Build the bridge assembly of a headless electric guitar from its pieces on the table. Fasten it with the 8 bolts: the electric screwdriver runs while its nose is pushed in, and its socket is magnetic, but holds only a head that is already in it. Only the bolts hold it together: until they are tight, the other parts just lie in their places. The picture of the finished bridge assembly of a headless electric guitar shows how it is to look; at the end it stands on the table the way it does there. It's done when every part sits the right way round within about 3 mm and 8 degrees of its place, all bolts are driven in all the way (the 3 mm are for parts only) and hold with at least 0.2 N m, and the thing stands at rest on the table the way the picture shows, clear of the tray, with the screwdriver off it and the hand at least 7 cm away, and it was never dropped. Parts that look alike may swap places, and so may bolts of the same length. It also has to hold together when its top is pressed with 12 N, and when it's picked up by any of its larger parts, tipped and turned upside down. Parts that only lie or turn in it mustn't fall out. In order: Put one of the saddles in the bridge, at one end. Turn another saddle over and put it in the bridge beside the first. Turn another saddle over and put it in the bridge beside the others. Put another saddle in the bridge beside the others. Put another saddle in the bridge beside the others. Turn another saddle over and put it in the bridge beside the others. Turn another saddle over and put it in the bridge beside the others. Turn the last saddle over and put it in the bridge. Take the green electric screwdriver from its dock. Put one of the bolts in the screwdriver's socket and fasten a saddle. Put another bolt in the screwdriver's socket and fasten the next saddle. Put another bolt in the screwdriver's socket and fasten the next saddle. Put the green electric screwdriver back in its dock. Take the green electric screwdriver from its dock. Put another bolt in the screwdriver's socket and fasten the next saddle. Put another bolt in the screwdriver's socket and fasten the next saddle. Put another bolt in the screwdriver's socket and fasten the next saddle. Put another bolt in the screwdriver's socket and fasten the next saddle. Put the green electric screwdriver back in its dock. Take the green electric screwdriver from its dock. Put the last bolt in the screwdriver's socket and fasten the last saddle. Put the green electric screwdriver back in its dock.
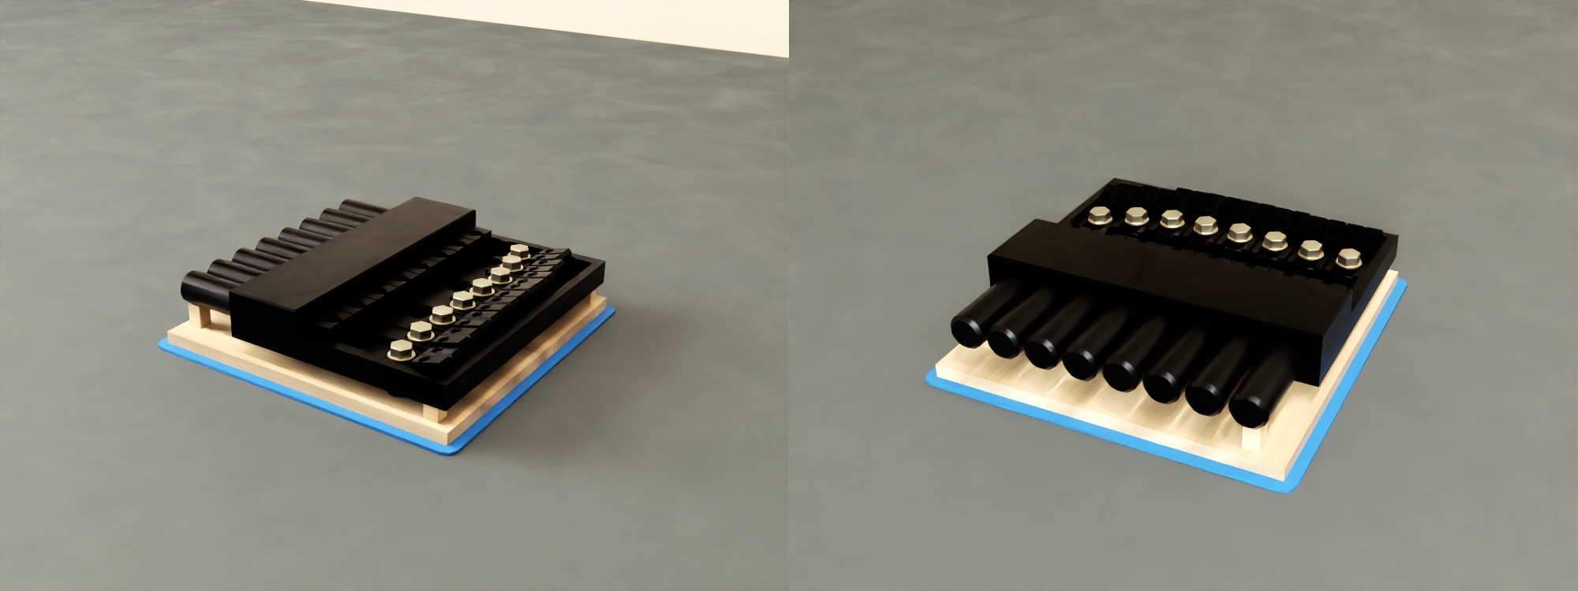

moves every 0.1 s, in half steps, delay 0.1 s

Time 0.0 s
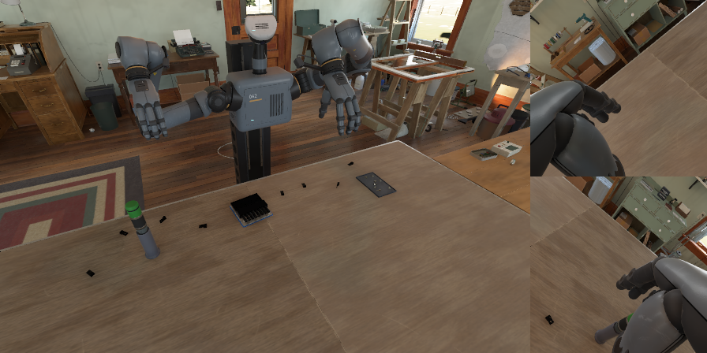C537 R417586433500600500539500408096t517487622i529606624m506607625r482607621e381615495 L547584428500600501462499592096t517513622i529394623m506393625r482393621e590565518

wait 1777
R500498500 L500498500
R500488500 L500488500e500488500
R500472500 L500472500e500472500
R501456503 L499456502e502456501
R501446503 L501446503e502446501
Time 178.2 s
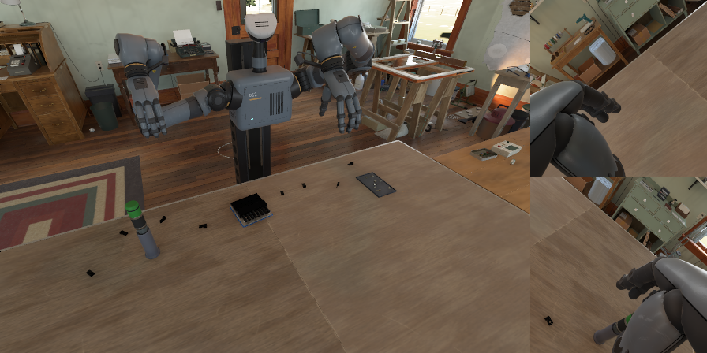C537 R417583433500600500539500408096t517487622i529606624m506607625r482607621e381612495 L547581428500600501462499592096t517513622i529394623m506393625r482393621e589562518

R500440500e500440500 L502440501e502438501
R500440500e501438503 L500438500e503436499
R500442500 L500442500e505440498
R500450500 L500450500e509446495
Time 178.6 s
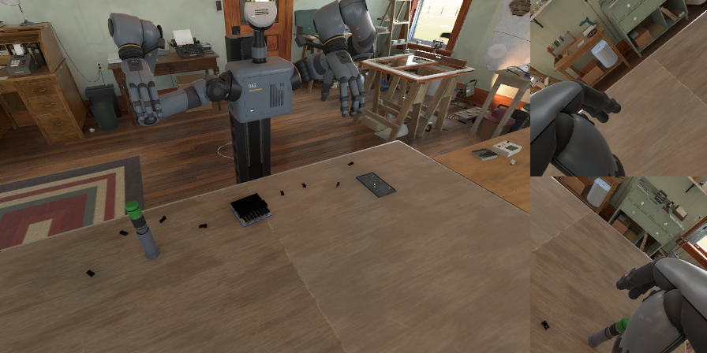C537 R417571433500600500539500408096t517487622i529606624m506607625r482607621e380600494 L547568428500600501462499592096t517513622i529394623m506393625r482393621e589550519

R500462500 L500462500e510458493
R500480500 L500478500e510474493
hold
R500500500
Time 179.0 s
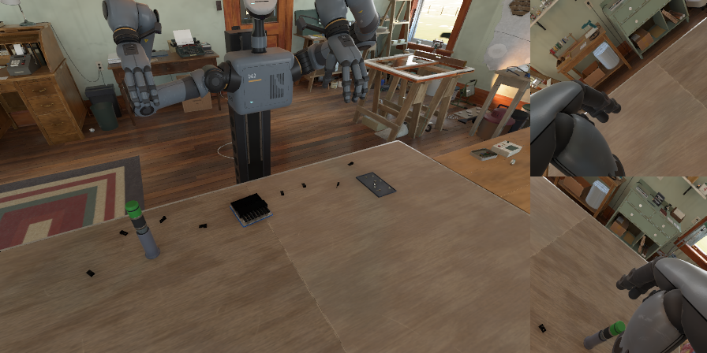C537 R417562433500600500539500408096t517487622i529606624m506607625r482607621e380591495 L547560428500600501462499592096t517513622i529394623m506393625r482393621e589541519

hold
hold
hold
hold
hold
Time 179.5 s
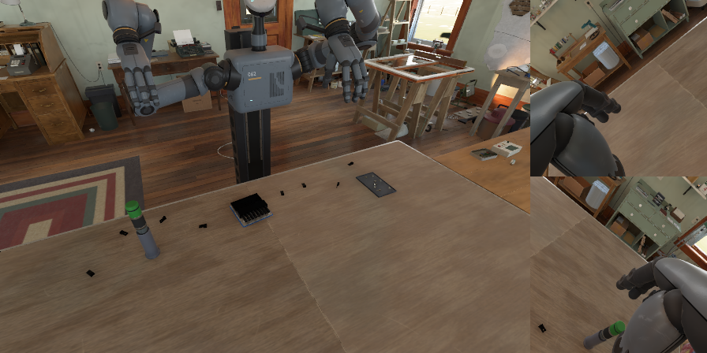C537 R417563433500600500539500408096t517487622i529606624m506607625r482607621e380591495 L547560428500600501462499592096t517513622i529394623m506393625r482393621e590541518

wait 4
R503498499 L502500501 B499500503
R509498495500498500500 L509500504500498500500 B498500511
R522500490500496500500 L524498511500496500500 B496500522
R537498486500492500500 L539498520500492500500 B493500534
R549496484500490500500 L546500525500490500500 B491500543
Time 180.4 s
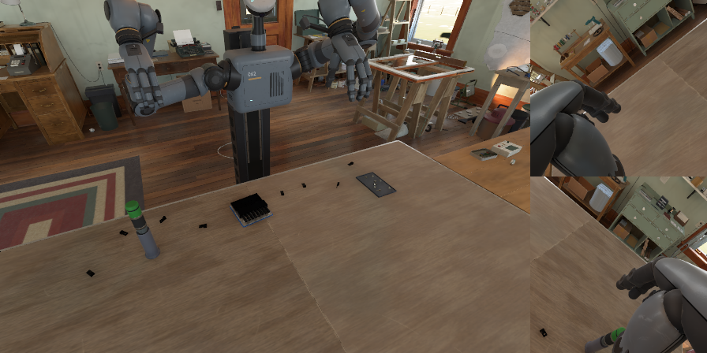C537 R422563430500600500543500410096t517487622i529606624m506607625r482607621e382590492 L552560431500600501458499591096t517513622i529394623m506393625r482393621e592541523

R550496487499490502500 L547500527500490500500 B489499551
R544500489498492499500 L539498526500492500500 B488499558
R537500490498494499500 L531498525500494500500 B486499565
R532500492500494500500 L524498524500494500500 B485499570
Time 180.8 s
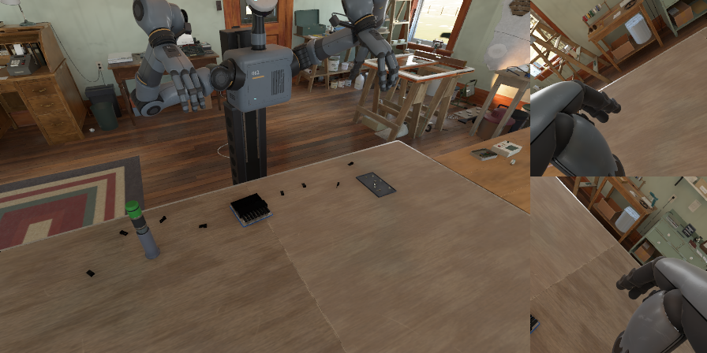C537 R451563424500600501561501421096t517487622i529606623m506607625r482607621e393586480 L578560452500600501439499579096t517513622i529394623m506393625r482393621e599541549

R529498498500494500500 L523498523500494500500 B484499576
R528498501499494497500 L518498523500494500500 B483499579
R523500502 L513500519 B482499581
R514498502498498499500 L509500515500498500500 B482499582
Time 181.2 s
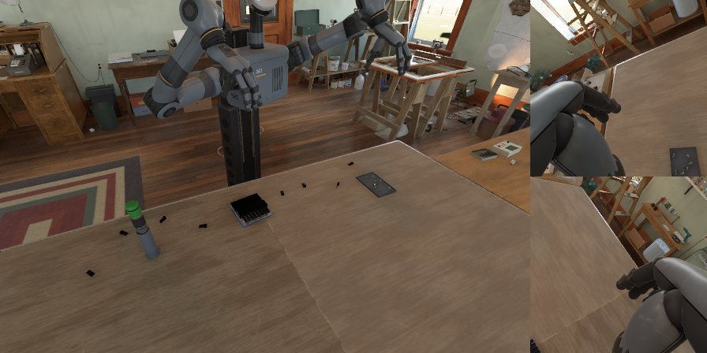C537 R486563426500600501580501440096t517487622i529606623m506607625r482607621e412582466 L601560486499600501421499561096t517513622i529394623m506393625r482393621e599542584

R505498502500498500500 L503498508500498500500 B483499582
B483499580
R497502497 L498498495 B484499577
R489500495500502500500 L494500489500502500500 B485499572
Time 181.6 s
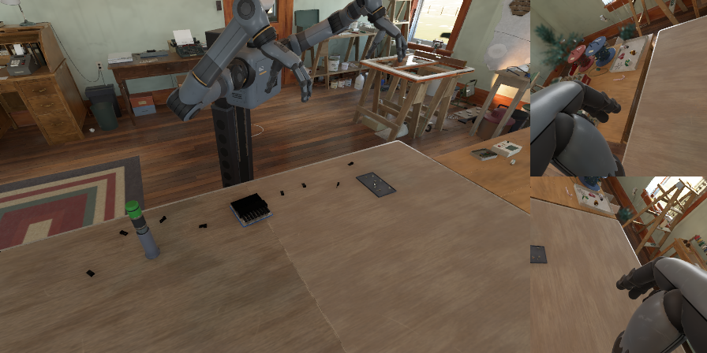C537 R519562437500600501592500462096t517487622i529606623m506607625r482607621e435580457 L614560524499600500408499539096t517513622i529394623m506393625r482393621e587542619

R482500492500504500500 L493500482500504500500 B486499566
R476500489500504500500 L492500474500504500500 B487499560
R471500487500506500500 L491498470500506500500 B489499552
R468500484500506500500 L491500465500506500500 B491499542
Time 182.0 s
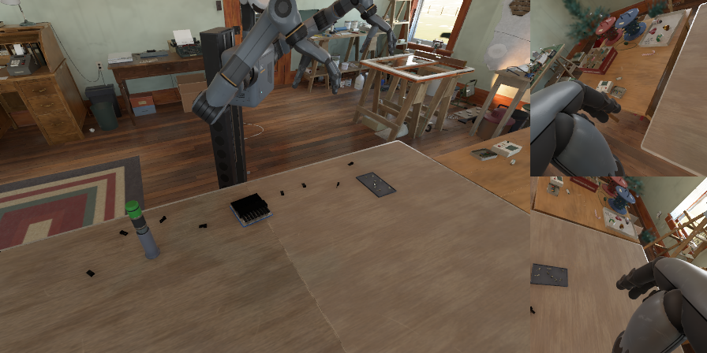C537 R538562449500600501598500479096t517487622i529606623m506607625r482607621e454583454 L617560552499600500402499522096t517513622i529394623m506393625r482393621e573542640

R466502478500508500500 L493500457500508500500 B492499532
R460502476500508500500 L492500453501508498500 B494499523
R459500475500508500500 L491500452501508498500 B497500514
R459500475500508500500 L491500452500510500500 B497500505
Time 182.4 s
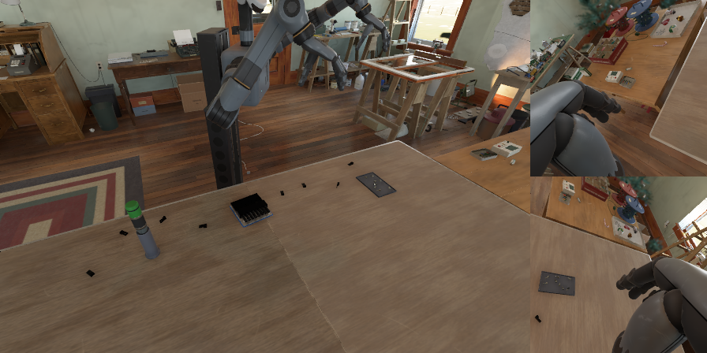C537 R542562454500600500599500484096t517487622i529606623m506607625r482607621e463587455 L615560561499600500401499516096t517513622i529394623m506393625r482393621e564541646

R464500478499508502500 L493500456500508500500 B487500500
R472500485499506502500 L492500468500506500500 B471500499
R471496496500504500500 L485494485 B457500499
R472492503 L479490497499502497500 B453500498
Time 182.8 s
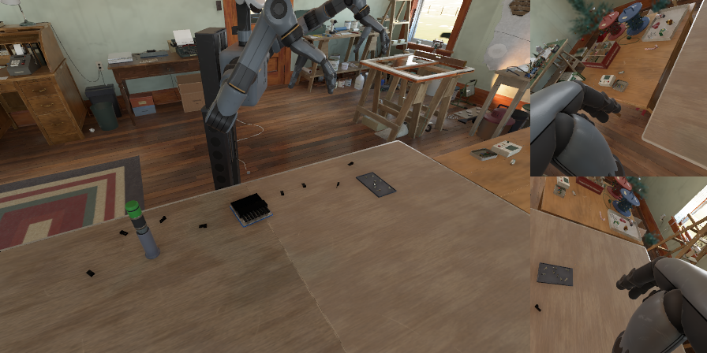C537 R532563450499600500598501480096t517487622i529606623m506607625r482607621e457591457 L610561554498600501402498521096t517513622i529394623m506393625r482393621e558541642

R481492504 L483490503 B457500498
L500500500 B469500499
B486500499
R518508495 L520512494 B498500495
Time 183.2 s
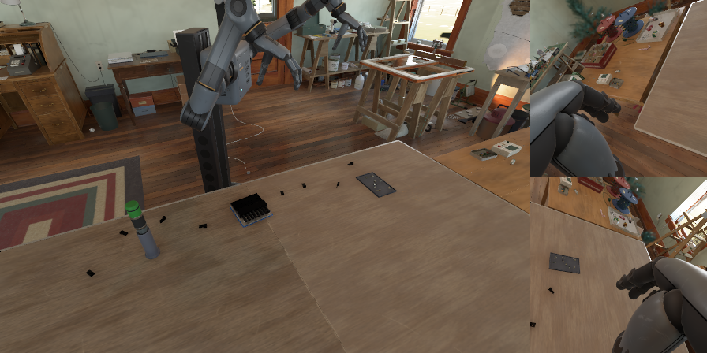C537 R508561455501600500598499479096t517487622i529606623m506607625r482607621e439592461 L587558557500600500403500522096t517513622i529394623m506393625r482393621e541541644

R506506492499502502500 L512508488499502502500 B500500488
R481500489500506500500 L495500476500506500500 B499500477
R452496485501508498500e476504505 L478492462500508500500 B498500465
R443496481501510498500e461500509 L474494451500510500500 B497500454
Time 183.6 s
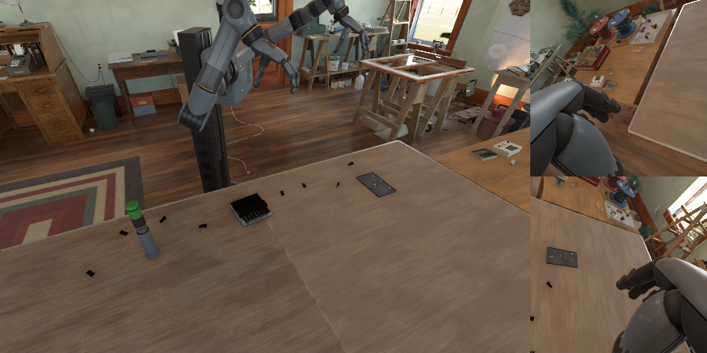C537 R504563451499600500596501474096t517487622i529606623m506607625r482607621e434593461 L589561550499600500404499527096t517513622i529394623m506393625r482393621e542541639

R450500480500510500500e460498511 L481500448501510498500 B496500447
R459502484500508500500e465500511 L486502457501508498500 B496500441
R466500492499506502500e471500511 L488502468500506500500 B495500435
R467496496499506502500e475498511 L484498473498506499500 B495500428
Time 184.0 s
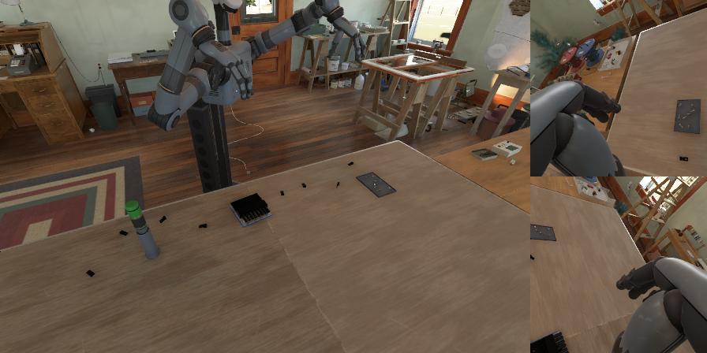C537 R470563441501600500588500453096t517487622i529606623m506607625r482607621e405593468 L574560519499600501412499548096t517513622i529394623m506393625r482393621e546541616

R465498500500506500500e476498514 L478496475498506499500 B494500423
R468502499500506500500 L479498478500506500500 B494500419
R476500500500504500500e486500511 L484498482 B494500417
R486498502 L490500489500502500500 B494500416
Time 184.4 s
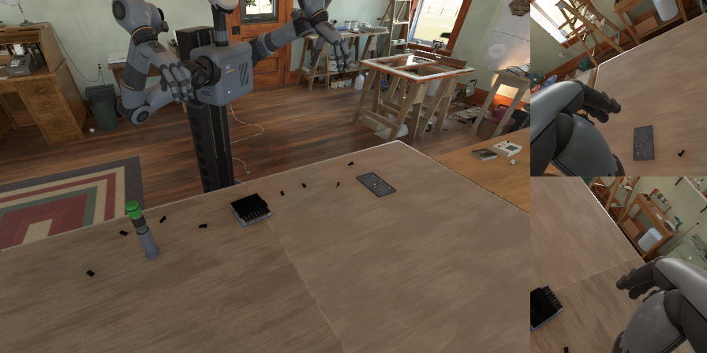C537 R428563440500600500573500432096t517487622i529606623m506607625r482607621e373593483 L548560488499600501428499569096t517513622i529394623m506393625r482393621e545540589

R494498504500502500500 L495500496 B494500417
R498498504 L499498502 B494500419
R504498502 L504500506 B494500422
R512500497500498500500 L512500507 B495500427
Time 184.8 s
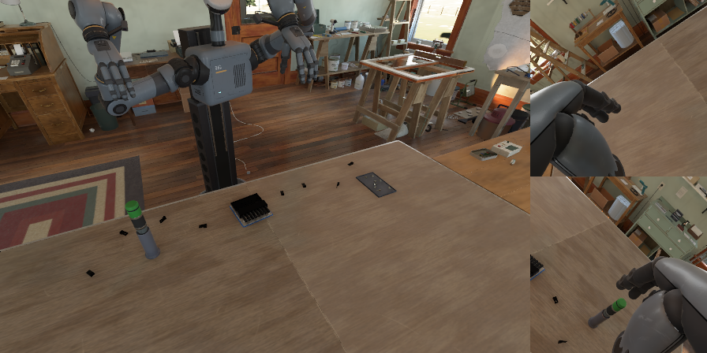C537 R388563450501600500553500415096t517487622i529606623m506607625r482607621e346593505 L516560465499600501447498585096t517513622i529394623m506393625r482393621e538540564

R518500495500496500500e505498489 L517500510498498499500 B495500432
R524498491499496502500e510500483 L524500511500494500500 B496500440
R529498489499494502500e512498477 L529500513500494500500 B496500447
R533500484500492500500e511498476 L533498515499494502500 B497500456
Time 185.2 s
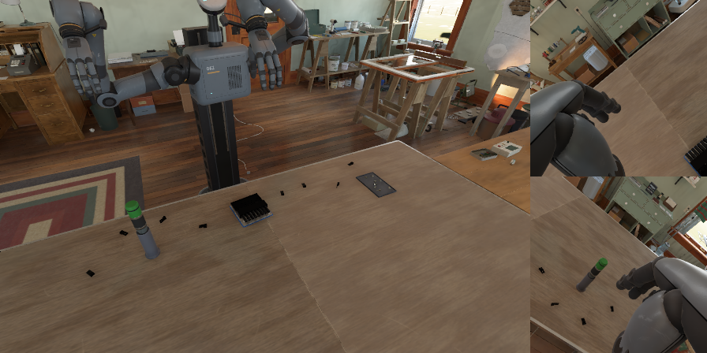C537 R361563463500600500537500407096t517487622i529606623m506607625r482607621e330593525 L491560455500600501464499593096t517513622i529394623m506393625r482393621e531540548

R535502480500492500500e512500473 L537502514500492500500 B497500465
R538498478500492500500e515498467 L542500514500492500500 B498500475
R541498477500492500500e514498469 L546500516500492500500 B498500484
R542500475500492500500 L547502517502492501500 B500500494
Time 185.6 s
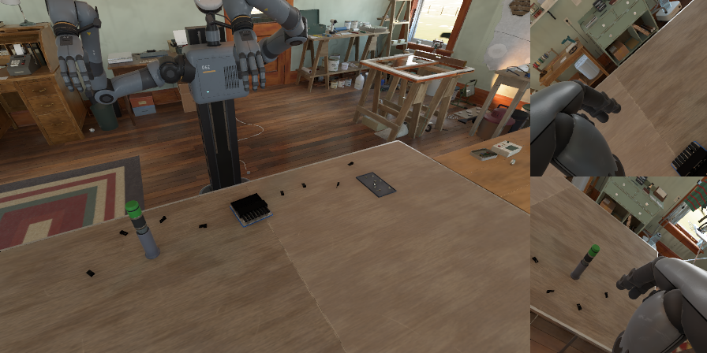C537 R353562468500600500532500405096t517487622i529606623m506607625r482607621e324592532 L482560453500600500469500595096t517513622i529394623m506393625r482393621e530540542

R540500478500492500500e508492477 L546500516502492501500 B509500500
R532500481500494500500 L536500512500492500500 B522500502
R524502480500496500500e509502480 L526504501 B537500503
R515506480 L515508491502498501500 B548500504
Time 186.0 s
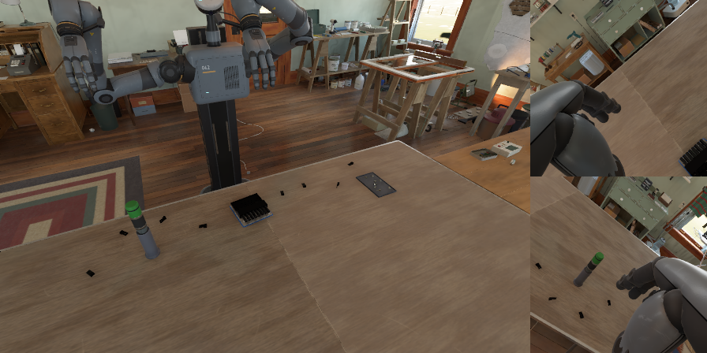C537 R360562463500600500536500407096t517487622i529606623m506607625r482607621e326591525 L490559453500600500465500594096t517513622i529394623m506393625r482393621e536541540

R511504485500498500500 L510506491 B556500504
B560500503
R501498503 B560500503
B554500502
